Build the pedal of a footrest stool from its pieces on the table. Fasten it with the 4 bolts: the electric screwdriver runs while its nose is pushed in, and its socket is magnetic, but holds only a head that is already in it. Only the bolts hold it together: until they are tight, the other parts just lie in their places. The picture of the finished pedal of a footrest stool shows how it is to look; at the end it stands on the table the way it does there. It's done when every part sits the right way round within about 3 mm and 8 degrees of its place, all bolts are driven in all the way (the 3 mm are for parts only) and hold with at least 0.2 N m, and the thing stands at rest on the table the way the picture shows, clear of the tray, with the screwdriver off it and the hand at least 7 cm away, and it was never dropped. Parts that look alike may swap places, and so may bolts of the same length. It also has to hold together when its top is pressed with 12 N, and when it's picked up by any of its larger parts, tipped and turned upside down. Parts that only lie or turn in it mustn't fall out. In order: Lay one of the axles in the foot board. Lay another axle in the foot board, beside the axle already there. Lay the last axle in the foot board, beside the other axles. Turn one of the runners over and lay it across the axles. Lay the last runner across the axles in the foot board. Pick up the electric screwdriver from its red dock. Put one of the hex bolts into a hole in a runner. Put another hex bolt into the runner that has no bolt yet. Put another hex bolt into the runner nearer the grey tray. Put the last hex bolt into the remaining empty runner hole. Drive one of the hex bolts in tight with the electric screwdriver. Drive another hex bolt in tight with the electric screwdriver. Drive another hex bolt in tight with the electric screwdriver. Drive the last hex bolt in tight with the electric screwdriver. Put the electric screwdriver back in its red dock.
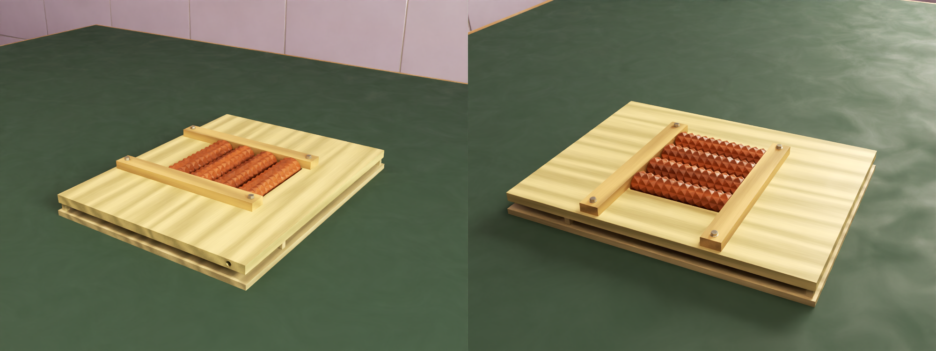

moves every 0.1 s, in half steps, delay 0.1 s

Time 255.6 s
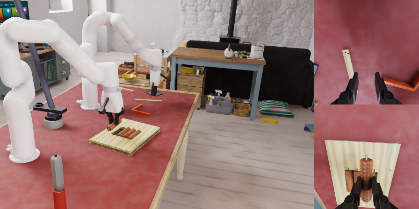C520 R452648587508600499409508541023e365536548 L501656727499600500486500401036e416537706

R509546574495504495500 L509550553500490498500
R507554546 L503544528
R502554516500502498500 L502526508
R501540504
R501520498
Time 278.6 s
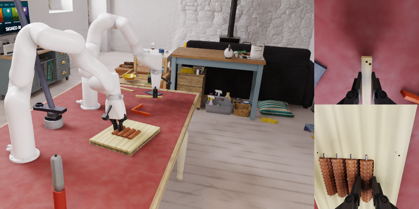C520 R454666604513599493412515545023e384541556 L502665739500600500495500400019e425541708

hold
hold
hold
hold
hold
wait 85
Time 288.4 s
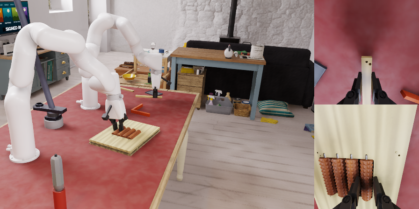C520 R454666604513599493412514545029e383541556 L502664739500600500495500400019e424540708

R495434503506496499500 L492450457492496502500
R491420496512494499500 L485448429487492505500
R496418493521490495500 L483456411479488507500
R497432488530486495500 L484466405472484511500
R501446485533484492500 L482476406466482512500
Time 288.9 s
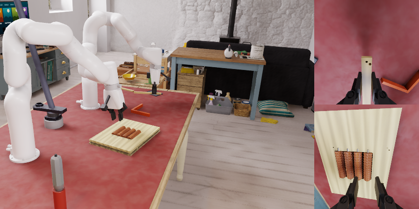C520 R452648604516599505409512541036e366536550 L499653723497599488502488401019e413537706

R506450482535486490500 L484480407466482514500
R506460480535486490500 L484484405464482515500
R508462480535486490500 L485484403465482517500
R504468481532484488500 L483488410467482516500
R504468481534484486500 L482488408467484516500
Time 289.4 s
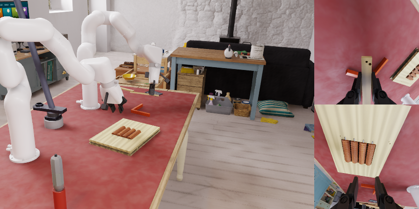C520 R454637599521591537406509532036e354535544 L495648699489591459521462410019e413537705

R499472480534484486500 L482490406467484518500
R497474480534486486500 L484490405466484520500
R494478477534486486500 L484490405466486520500
R491484478533486484500 L483490410468486520500
R495482479533486482500 L482490408468486522500
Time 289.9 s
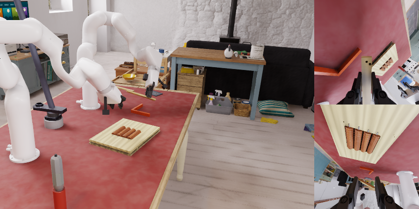C520 R453630593525572564404514522036e348536538 L491645675483573434540444427019e416537704

R500480482533486482500 L482490408469486524500
R506478482533488482500 L483490410469488524500
R508480482532488480500 L482490408469490524500
R508478484532488478500 L483490410467490524500
R510476483530488479500 L485488409469490526500
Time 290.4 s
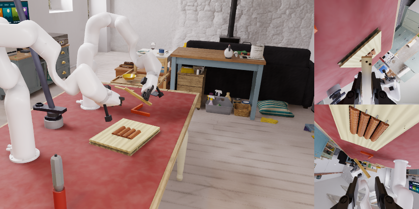C520 R454625589528546585405526517036e352535537 L486642651478548415559438449019e423540702

R509478486530490479500 L485490411469492526500
R511478485531490476500 L482490406469494526500
R512478489529490475500 L483490411469494526500
R514476490529492475500 L484488407469494526500
R519472502527494475500 L481488402471496525500
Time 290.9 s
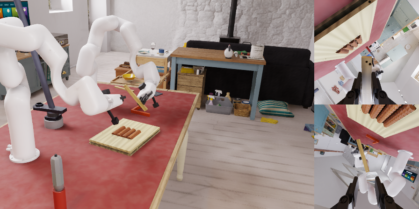C520 R456618586526517595411541518036e365536539 L482639628475519405576443468019e433544698

R522474515524494478500 L481488395474498522500
R519482528513496487500 L483490401483498516500
R512494534505498495500 L483492410492498508500
R506498525 L488492431
L492496457500498500500
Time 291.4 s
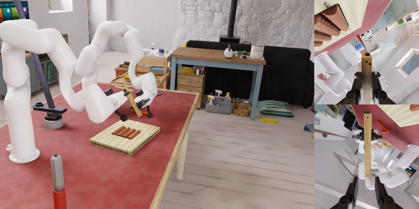C520 R461614591525501597416551521036e373537542 L477636603474500403584450478019e439549691

L497500480
hold
L500500500
hold
Le504500507
hold
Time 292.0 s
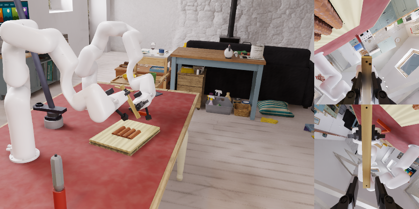C520 R461614591525501597416550521036e373537542 L476636599475500403584450479019e439549691

hold
hold
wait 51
R501500506
R503498514
R503498522
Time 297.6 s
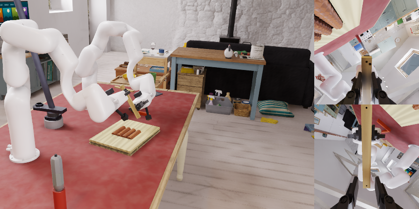C520 R461614592525501597416550521036e373537543 L476636599475500403584450479019e439549691

R505498521
R505498519
R503500514
R502500508502500500474
hold
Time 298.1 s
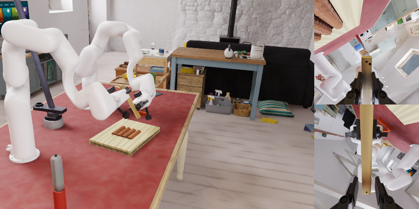C520 R462613596524501597416550521036e373537543 L476636599475500403584450479019e439549691

R500500502500500500500
hold
hold
hold
hold
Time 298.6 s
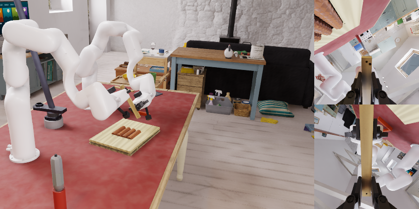C520 R462614597524500597416550521019e373537543 L476636599475500403584450479019e439549691

hold
hold
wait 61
L500500500500500500515
hold
hold
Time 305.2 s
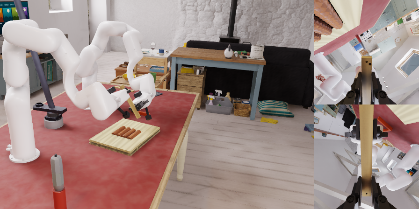C520 R462614597524500597416550521019e373537543 L476636599475500403584450479020e439549691

hold
hold
hold
R498502492 L501500506
R491506480496500499500 L506502523500500502500
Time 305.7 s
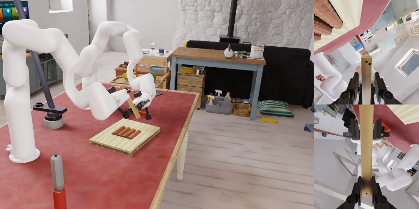C520 R462614597524500597416550521019e373537543 L476636599475500403584450479034e439549691

R483514471487500499500 L511502547
R478524476476500495500 L512504575503500497505
R476532487468498493500 L508504595506502490500
R478532495463496490500 L503508610509502486500
R482530500461496491500 L498508612514502480500
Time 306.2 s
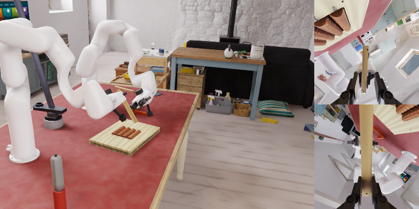C520 R457619591524516596418556511019e364535540 L478637616476504403582448477037e436546697

R482530504461496491500 L496512612518502473496
R482530504461494493500 L494510606520504471500
R481530505459492493500 L490512605522508470500
R484528504461492493500 L491510603523508468500
R482530504461492493500 L492512605523510468500
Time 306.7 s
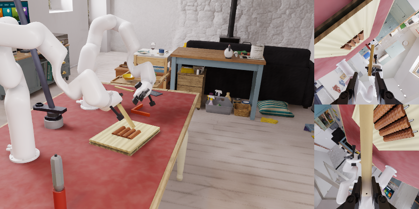C520 R453626592522544587422562489019e356535538 L477639641476523406569435467036e426541702

R482532502462490495500 L489512603524510470500
R482528502462488495500 L489512603524512470500
R482528504462488495500 L491512603524514470500
R482530504462488495500 L490512605524514472500
R482530502462486497500 L490512605524516472500
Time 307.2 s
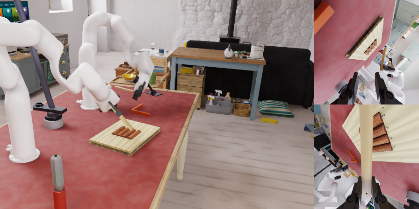C520 R448635593517572567429556458019e351535539 L474643671479550416543428446036e412536706

R482530500463486499500 L489512603524516472500
R482530502463486499500 L490512605526518471500
R482532502463484499500 L490510607527518473500
R485530499463484501500 L491510603527520475500
R486530501464484502500 L492512607527520475500
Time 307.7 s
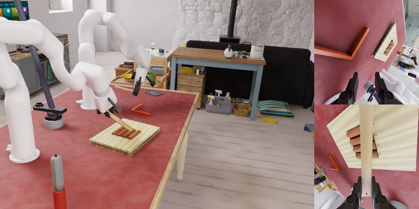C520 R444643593511590542437540433019e352535542 L471645698483571431517434427036e404535707

R488530501464482502500 L490512607526522478500
R487532499464482502500 L490510607526522479500
R493532497466482504500 L492508605526522479500
R491536498466482506500 L492510607528524479500
R493540497470484505500 L490512605528524481500
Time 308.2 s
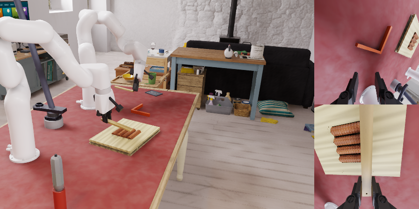C520 R441651593504599513449514415019e360535547 L468648725488587451490450414036e400535708

R496552499478488503500 L490510605529524483500
R496558499486494503500 L491510609529524483500
R498546500494498501500 L494510604527526485500
R500528502 L491514609528526487500
R500514500 L492516607530526487500
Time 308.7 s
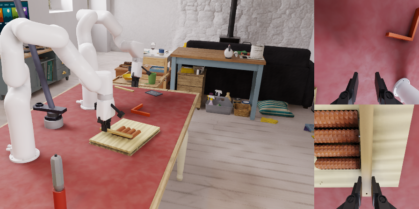C520 R440663593501600499455500411019e371537551 L466651752494597475465475410036e401535709

L491520609530524489500
L491528609527524492500
L490538605521520493500
L491550593515512494500
L494554571510506498500
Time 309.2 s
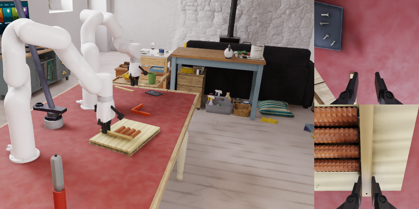C520 R440664593501600499455500411019e371537551 L463658780499600497446497416036e411537716

L498552542506504499500
L501538520
L501520504502500500500
hold
hold
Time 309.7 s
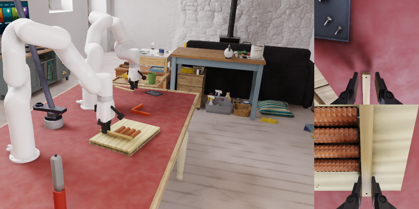C520 R440664593501600499455500411019e371537551 L462667788500600500444500417036e419540720

hold
hold
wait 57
R500502502 L498510500
R502506508 L498524500
R502508508 L498530500
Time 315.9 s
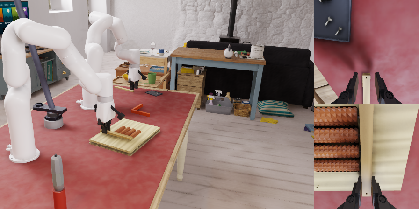C520 R440664593501600499455500411019e372537551 L462669788500600500444500417036e420541721

R501508504 L500522502500500500474
R502506500 L499512502
L500506500
R500502500
R500502500
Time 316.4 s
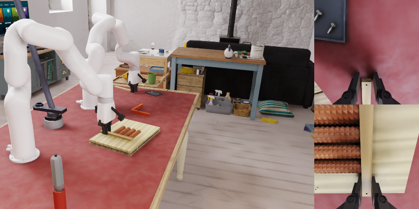C520 R440666594501600499455500411019e373537552 L462673788500600500444500417025e423542722

R498504500
hold
R500502500
R500502500500500502500
R500504500 L500496500
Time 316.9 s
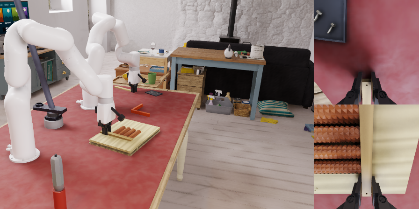C520 R440666594501600499455500411019e374538552 L462673788500600500444500417019e423542722

R500504500 L500488500
L500476500
L500470500
L500470502
L500478500
